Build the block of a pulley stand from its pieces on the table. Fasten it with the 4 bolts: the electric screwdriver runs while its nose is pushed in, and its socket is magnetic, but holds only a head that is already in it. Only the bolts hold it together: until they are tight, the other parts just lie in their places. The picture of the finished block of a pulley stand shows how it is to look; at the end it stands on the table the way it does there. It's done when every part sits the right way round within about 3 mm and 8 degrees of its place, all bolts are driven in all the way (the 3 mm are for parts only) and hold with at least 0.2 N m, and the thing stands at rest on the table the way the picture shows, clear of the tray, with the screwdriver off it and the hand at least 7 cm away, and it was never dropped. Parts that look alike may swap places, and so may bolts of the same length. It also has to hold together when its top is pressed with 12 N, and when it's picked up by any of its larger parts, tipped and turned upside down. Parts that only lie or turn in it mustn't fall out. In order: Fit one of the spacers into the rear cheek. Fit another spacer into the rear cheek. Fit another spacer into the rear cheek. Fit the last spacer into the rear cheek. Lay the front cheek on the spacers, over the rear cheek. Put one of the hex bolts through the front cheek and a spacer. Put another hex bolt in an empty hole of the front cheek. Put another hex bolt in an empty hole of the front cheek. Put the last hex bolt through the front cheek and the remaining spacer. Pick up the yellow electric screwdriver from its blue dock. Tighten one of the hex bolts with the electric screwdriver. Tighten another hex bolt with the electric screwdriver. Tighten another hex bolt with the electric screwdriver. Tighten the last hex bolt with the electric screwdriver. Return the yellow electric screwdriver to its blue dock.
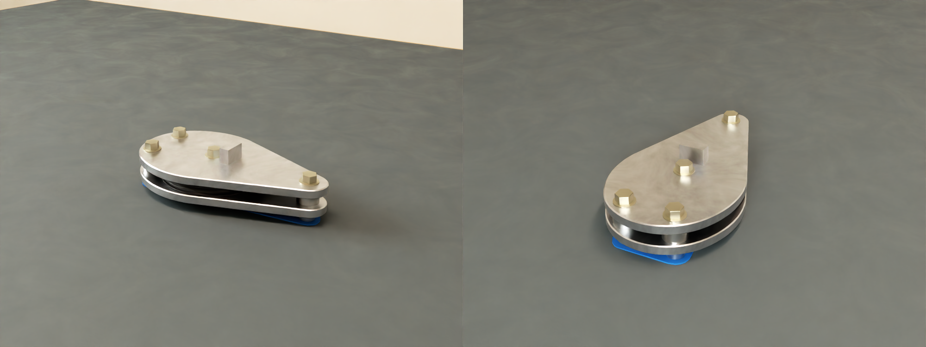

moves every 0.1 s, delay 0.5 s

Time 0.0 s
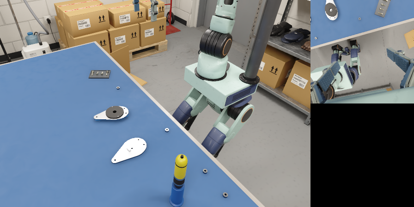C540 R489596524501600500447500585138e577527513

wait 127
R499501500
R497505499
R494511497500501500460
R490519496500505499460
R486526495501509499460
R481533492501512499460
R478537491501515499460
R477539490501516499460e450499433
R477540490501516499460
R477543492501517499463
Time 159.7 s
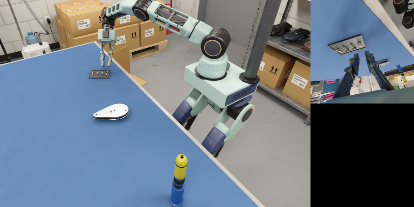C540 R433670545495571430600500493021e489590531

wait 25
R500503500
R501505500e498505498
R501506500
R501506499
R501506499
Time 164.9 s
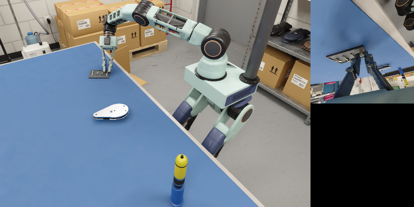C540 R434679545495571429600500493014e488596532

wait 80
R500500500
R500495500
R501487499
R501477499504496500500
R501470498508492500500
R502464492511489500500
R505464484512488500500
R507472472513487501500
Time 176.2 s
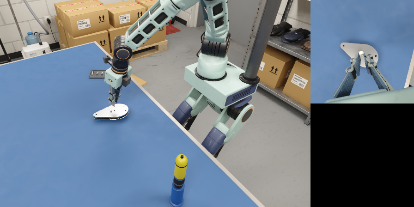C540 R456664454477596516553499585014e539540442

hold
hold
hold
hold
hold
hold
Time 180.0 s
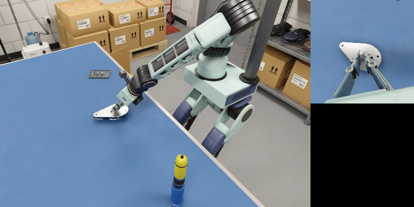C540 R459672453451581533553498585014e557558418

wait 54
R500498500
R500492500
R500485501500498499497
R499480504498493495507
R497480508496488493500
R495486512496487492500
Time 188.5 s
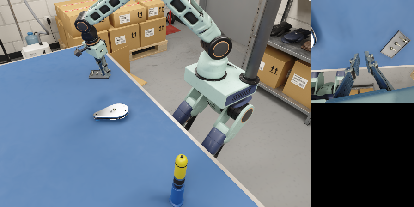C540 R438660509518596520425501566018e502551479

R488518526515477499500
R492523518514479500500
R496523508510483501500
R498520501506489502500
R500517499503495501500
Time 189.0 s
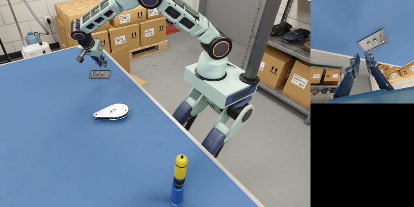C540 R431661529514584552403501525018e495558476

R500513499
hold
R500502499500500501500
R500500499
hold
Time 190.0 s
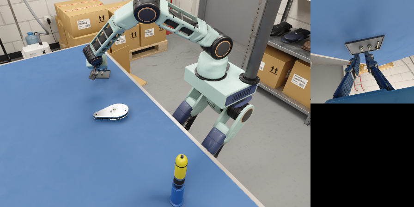C540 R427675538494570571400500491018e492567465

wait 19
R500501500
R500503498500501500500
R500504497500502500500
R500505498500502500500
R500506499500502500500
R500505499
R500504499
R500504499
R500505500
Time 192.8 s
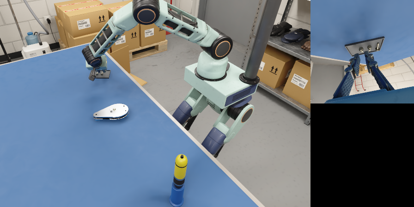C540 R427676537495571571400500493018e492568465

R500504500
R500503500
R500502500
R500502500
R500502500
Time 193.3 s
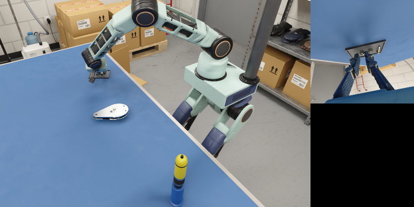C540 R427678536496570571400500494018e491570464

R500502500
R500502500
R500503500
R500504500
R500500500500500500491
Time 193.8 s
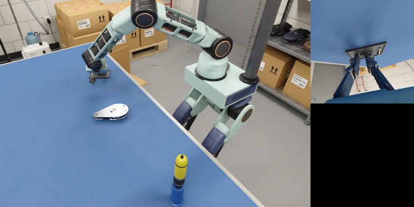C540 R427680536496570571400500494018e490571464

hold
hold
hold
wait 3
R500500500500500500508
hold
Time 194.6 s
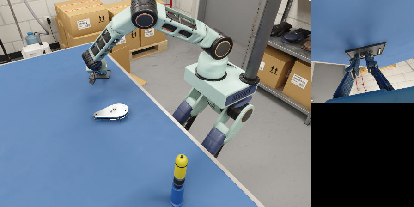C540 R427680536496570571400500494018e490571464

hold
hold
hold
hold
hold
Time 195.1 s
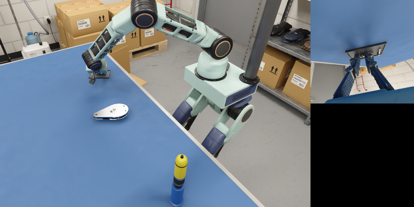C540 R427680536496570571400500494022e490571464

hold
hold
hold
R500499500
R500493500
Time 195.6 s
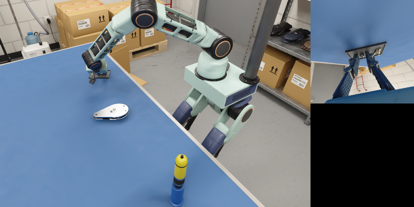C540 R427680536496570571400500494022e490571464

R499488501
R500487501
R500490500
hold
R500499500
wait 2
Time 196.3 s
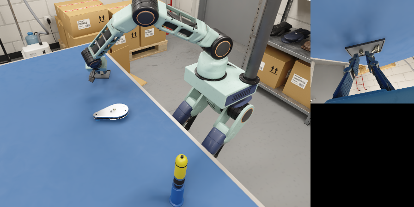C540 R427677536496570571400500494022e491569464

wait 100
R500500500500500500496
R500501500500499500500
R500503500
R500505500500498500500
R500506500500498500500
R501505500
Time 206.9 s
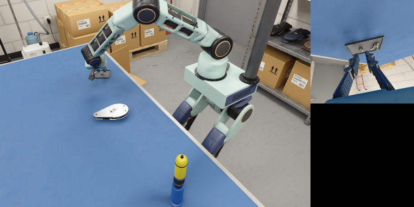C540 R427675536496570571400500494022e492567465

R500505500500499500500
R500505500
R500505500
R500504500
R500503500
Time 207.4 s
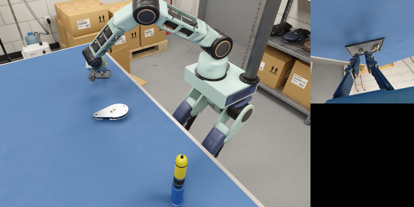C540 R427676536494570571400500492018e492568464

R500503500
hold
R500502500
R501502500
R500503499
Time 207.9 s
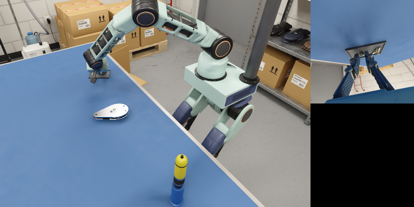C540 R427679536493570571400500491018e491570464

R500504499
R500500500
hold
hold
hold
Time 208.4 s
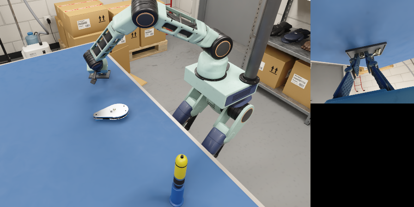C540 R427680536493570571400500491018e491570464

hold
hold
R500500500500500500490
R500500499
hold
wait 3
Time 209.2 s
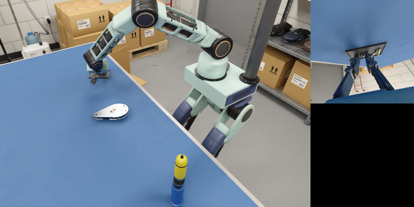C540 R427680536493570571400500491018e491570464

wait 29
R500494500
R500486500499500500500
R500477500496500499500
R500470499492500499500
R500462492488500498500
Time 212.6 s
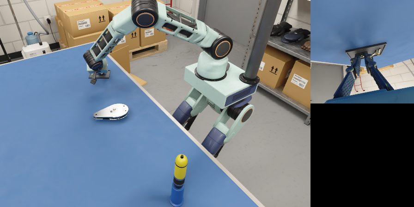C540 R427680536493570571400500491014e491570464

R502460482485500498500
R504470467484500498500
R505485454484500497500
R504496447484500497500
R503501445483500497500
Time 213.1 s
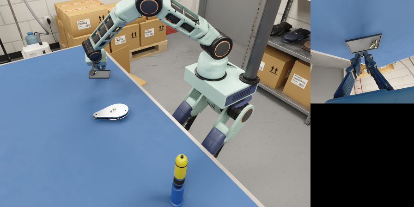C540 R427669536494576565400500491014e495562469

R505503445482500497500
R506502446482499497500
R507501445482499497500
R507500444483500497500
R508499445483500497500
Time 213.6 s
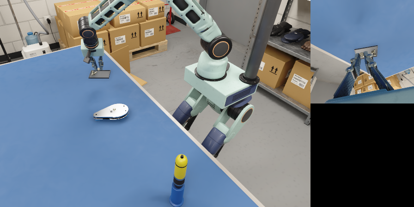C540 R428658514496591540400500490014e505548479

R508499446482500497500
R506500446482500497500
R504501448483500497500
R504504452485499498500
R504506459487499498500
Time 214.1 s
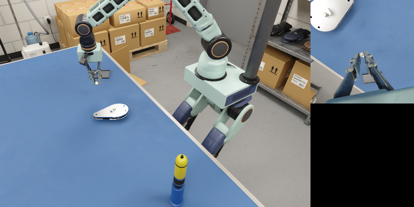C540 R431658485500599510401501489014e507545482

R504512469490500498500
R502517480494500499500
R501517490497500500500
R501514497
hold
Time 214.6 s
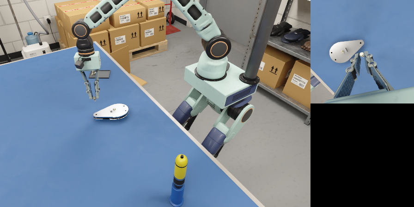C540 R433659458504598481401502487014e506546485

R500502500
hold
hold
hold
hold
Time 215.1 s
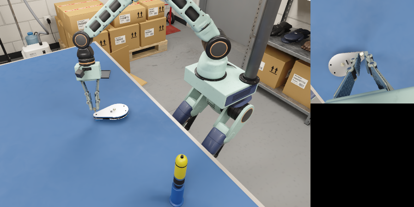C540 R434667450505596473401502487014e502550486

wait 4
R500501500
R501503500
R501504499
R500504499
R500503499
R500503500
hold
R501501499
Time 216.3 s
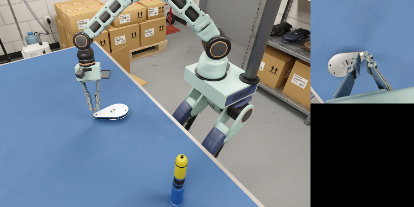C540 R434667450505596473401502487014e501550486

R501501499499500500500
R501501499498500500500
R500501500496500500500
R499501502492500499500e496503512
R499501503489500498500
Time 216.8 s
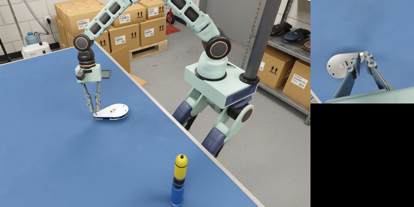C540 R434669450505596473401502487014e501551486

R499502504488500498500
R500502504488500498500
R499502504489500498500
R499502504490500499500
R500503503491500499500
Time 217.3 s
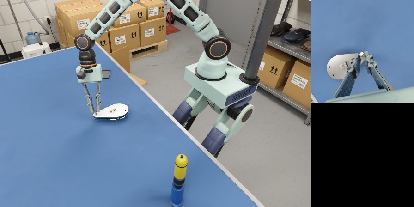C540 R434669450506594467401501487014e500552489

R500504503492500499500
R499504502
R500504501
R500503500
R500503501
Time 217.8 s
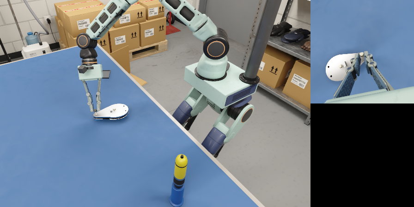C540 R434670452508585448401501487014e497557501

R500502501
R500501500
hold
hold
hold
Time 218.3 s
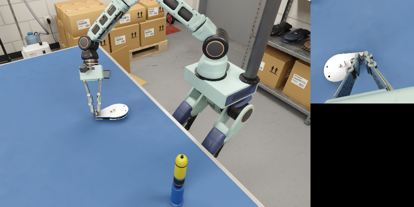C540 R434672453509581442401501486014e495560505

R500500500500500500514
R500500500500500500507
hold
hold
hold
hold
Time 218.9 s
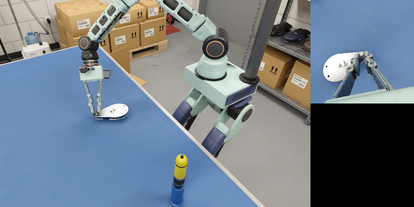C540 R434673453509581442401501487014e495560505

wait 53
R500498500
R500491500
R500483502502500500497
R499476507507501501500
R497475514512501502500
R495481526516501502500
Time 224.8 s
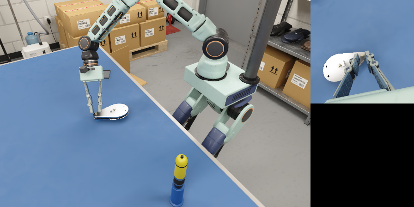C540 R434673453509581442401501487021e495560505

R493490537518501502500
R492496542518501502500
R491499544518502502500
R490501543519502503500
R490501543519501503500
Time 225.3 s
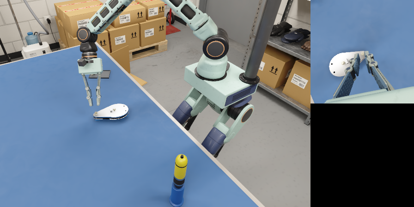C540 R434664456507586450401501488018e500552501

R490500542519501502500
R490500543519502502500
R491501543520502502500
R491501543520501502500
R490501543519501502500
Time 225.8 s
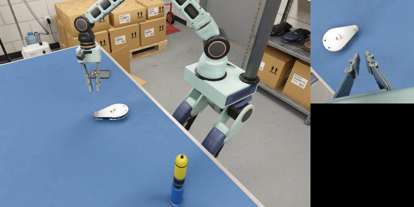C540 R430661478502598481400501491018e504548494

R490500542519501502500
R492500542519501501500
R493501541519502501500
R493502543520502502500
R494507540519501502500
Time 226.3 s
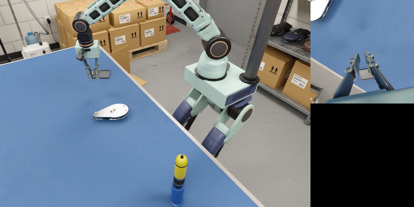C540 R425660501500599516400500494018e503549487

R495517534518501501500
R495525526517501501500
R497528514514501501500
R500525505510500501500
R501521501505500500500
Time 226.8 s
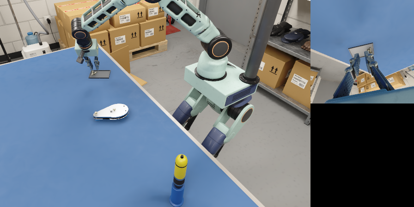C540 R421660525499587549400500497018e497555479

R501515499
hold
R500502500
hold
hold
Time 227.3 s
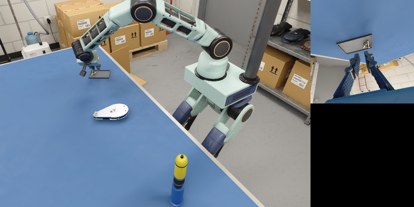C540 R420671536499571570400500499018e489570470

hold
hold
hold
hold
hold
hold
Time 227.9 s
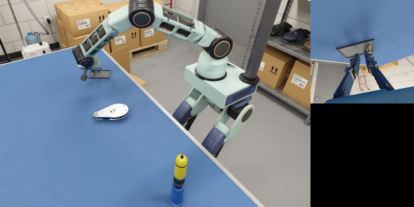C540 R420675536500571571400500499018e488572469

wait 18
R500501500
R500503499
R500504499
R500504499
R500504500
R500504500
R500504500
R500504500
R500504500
R500503500
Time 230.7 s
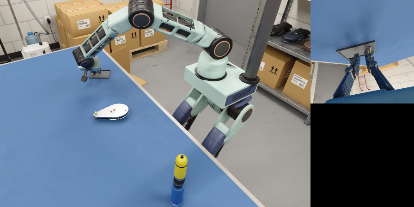C540 R420677536500571571400500499018e487573469

R500503500
hold
R500502500
R500502500
R500503501
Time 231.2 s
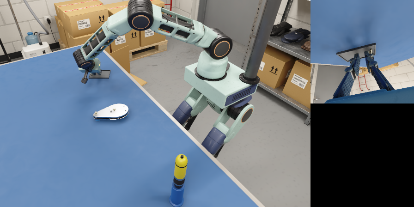C540 R420679536500571571400500499018e487575469

R500500500
hold
hold
hold
hold
hold
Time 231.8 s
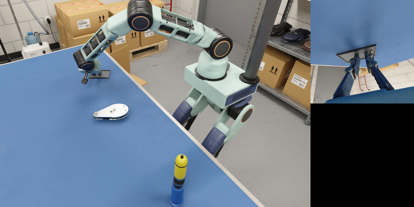C540 R420680536499571571400500499018e486576469

hold
R500501501
R500502501501500500491
hold
R500502500
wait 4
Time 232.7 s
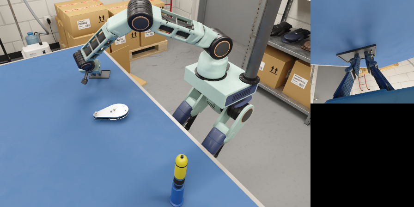C540 R420680536500570571400500499012e486576468

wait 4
R499501500499500500511
hold
hold
R501502500
hold
hold
hold
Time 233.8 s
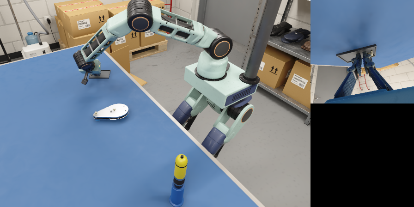C540 R420680536500570571400500500007e486576468

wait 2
R501501500
R501496500
R501490500
R500487500
R499489500
R499494500
R500498500
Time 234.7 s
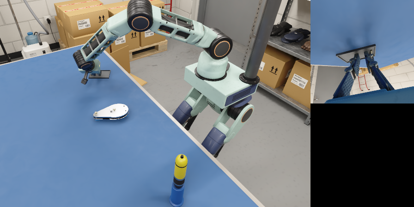C540 R419680536499570571400500499018e486576468

hold
hold
hold
hold
hold
